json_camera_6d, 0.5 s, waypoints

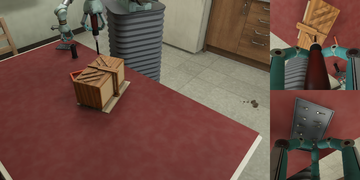R -563 -408 1822, 0 76 65, 37 -61 70, 12, tips 0 -14 133, 12 7 132, -12 7 133. L -198 -304 1106, 0 80 61, -85 32 -41, 27, tips 0 24 132, 17 -11 131, -17 -11 131. Base. Camera 835, -1 -79 -61
{"right": {"position": [-0.563, -0.408, 1.822], "rotation": [-0.930, -0.238, 0.282, 0.369, -0.608, 0.703], "gripper": 0.012, "thumb": [0.000, -0.014, 0.133], "index": [0.012, 0.007, 0.132], "middle": [-0.012, 0.007, 0.133]}, "left": {"position": [-0.198, -0.304, 1.106], "rotation": [0.523, 0.515, -0.679, -0.852, 0.319, -0.415], "gripper": 0.027, "thumb": [0.000, 0.024, 0.132], "index": [0.017, -0.011, 0.131], "middle": [-0.017, -0.011, 0.131]}, "base": [0.000, 0.000, 0.000]}

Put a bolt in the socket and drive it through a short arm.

{"right": {"position": [-0.567, -0.408, 1.810], "rotation": [-0.963, 0.166, -0.210, -0.268, -0.594, 0.758], "gripper": 0.012, "thumb": [0.000, -0.014, 0.133], "index": [0.012, 0.007, 0.132], "middle": [-0.012, 0.007, 0.133]}, "left": {"position": [-0.198, -0.305, 1.105], "rotation": [0.523, 0.515, -0.679, -0.852, 0.319, -0.415], "gripper": 0.012, "thumb": [0.000, 0.016, 0.129], "index": [-0.006, -0.001, 0.110], "middle": [0.005, -0.004, 0.114]}, "base": [0.000, 0.000, 0.000]}
